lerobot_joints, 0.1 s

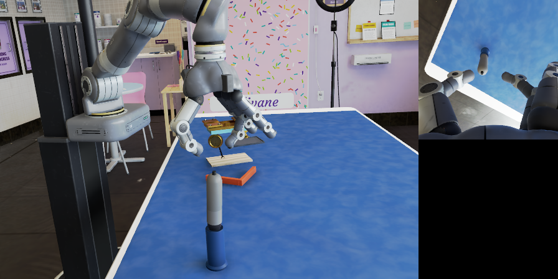R joints 31 52 -30 47 -10 104 -131, 583 -483 266, -1 1 -100, 69 73 0, 56, tips 0 -41 164, 30 122 159, 0 39 166, -30 125 157. Torso joints 704. Base. Camera 779 -1210 504, -26 92 -28, 96 26 -6
{"j1.pos": 30.6, "j2.pos": 52.0, "j3.pos": -29.6, "j4.pos": 47.3, "j5.pos": -10.0, "j6.pos": 103.6, "j7.pos": -131.0, "grip.pos": 37, "thumb_x.pos": 0.0, "thumb_y.pos": -40.8, "thumb_z.pos": 163.8, "index_x.pos": 30.3, "index_y.pos": 122.1, "index_z.pos": 159.4, "middle_x.pos": 0.0, "middle_y.pos": 38.7, "middle_z.pos": 166.3, "ring_x.pos": -30.3, "ring_y.pos": 124.7, "ring_z.pos": 157.0, "t1.pos": 704.5, "forward.pos": 0.0, "left.pos": 0.0, "turn_left.pos": 0.0}

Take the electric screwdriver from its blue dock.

{"j1.pos": 34.0, "j2.pos": 55.2, "j3.pos": -28.5, "j4.pos": 40.5, "j5.pos": -10.8, "j6.pos": 106.4, "j7.pos": -134.4, "grip.pos": 37, "thumb_x.pos": 0.0, "thumb_y.pos": -40.3, "thumb_z.pos": 163.0, "index_x.pos": 30.3, "index_y.pos": 125.0, "index_z.pos": 156.6, "middle_x.pos": 0.0, "middle_y.pos": 38.6, "middle_z.pos": 165.6, "ring_x.pos": -30.3, "ring_y.pos": 124.8, "ring_z.pos": 157.2, "t1.pos": 704.6, "forward.pos": 0.0, "left.pos": 0.1, "turn_left.pos": 0.0}
